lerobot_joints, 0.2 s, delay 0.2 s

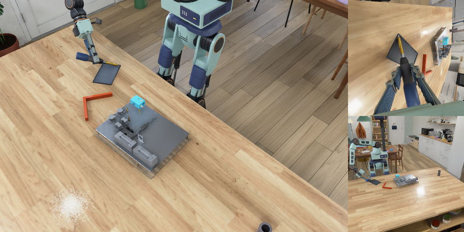R joints 60 70 22 85 22 54 -57, 475 -186 821, 21 69 -70, 4 70 71, 29. Torso joints 429. Base. Camera 1020 946 1765, -45 -47 -75, -72 69 0
{"j1.pos": 59.6, "j2.pos": 70.4, "j3.pos": 21.8, "j4.pos": 84.7, "j5.pos": 22.2, "j6.pos": 53.9, "j7.pos": -57.4, "grip.pos": 21, "t1.pos": 428.8, "forward.pos": 0.0, "left.pos": 0.0, "turn_left.pos": 0.0}

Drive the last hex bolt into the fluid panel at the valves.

{"j1.pos": 61.5, "j2.pos": 69.5, "j3.pos": 22.2, "j4.pos": 87.4, "j5.pos": 23.7, "j6.pos": 51.3, "j7.pos": -57.7, "grip.pos": 0, "t1.pos": 428.8, "forward.pos": 0.0, "left.pos": 0.0, "turn_left.pos": 0.0}
